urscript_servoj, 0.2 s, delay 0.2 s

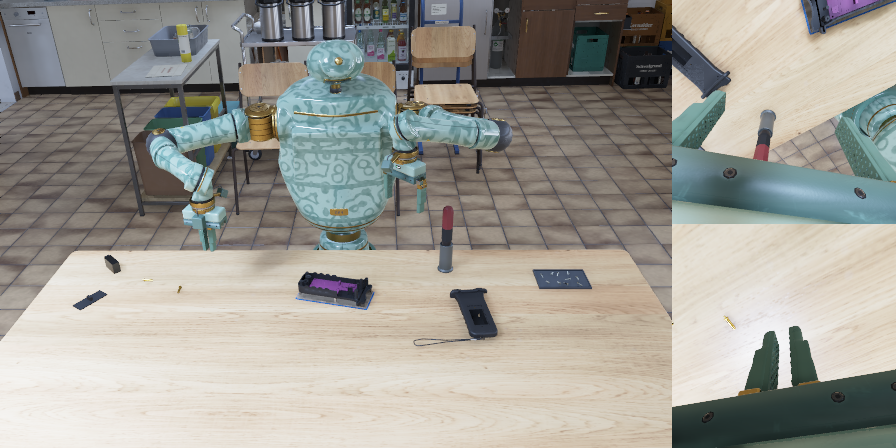R joints 92 70 -85 112 -128 107 22, 453 -351 157, 1 0 -100, 24 97 0, 12. L joints 107 47 -78 114 -126 130 -25, 441 200 291, 0 0 -100, -73 -68 0, 110. Torso joints 273. Base. Camera 1987 142 1078, -87 -7 -48, -6 100 -4
servoj([1.6004, 1.2168, -1.4828, 1.9604, -2.2364, 1.8628, 0.3862]) # right
rq_move(227) # right
servoj([1.8705, 0.8197, -1.3583, 1.9964, -2.1910, 2.2739, -0.4306]) # left
rq_move(0) # left
set_torso([0.273])
set_base([0.000, 0.000, 0.0000])

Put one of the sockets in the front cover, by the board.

servoj([1.5833, 1.3625, -1.4801, 1.8125, -2.1943, 1.8154, 0.1169]) # right
set_base([0.000, 0.000, 0.0004])
